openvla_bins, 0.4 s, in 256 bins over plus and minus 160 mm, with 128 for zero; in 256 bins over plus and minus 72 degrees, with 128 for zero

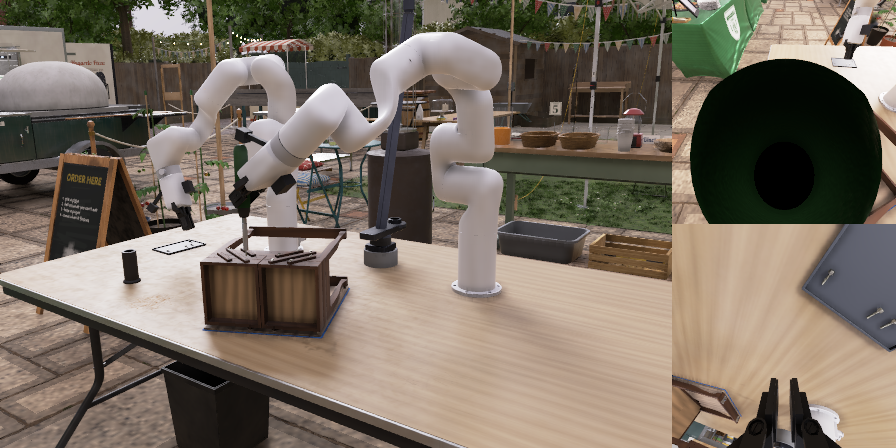R -467 -7 1932, 35 94 -6, 19 -1 98, 11. L -190 -62 1291, -62 53 58, 57 -21 80, 29. Camera 544, -3 -97 -23

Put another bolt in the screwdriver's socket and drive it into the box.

115 131 184 152 173 144 33 128 128 128 128 128 128 0
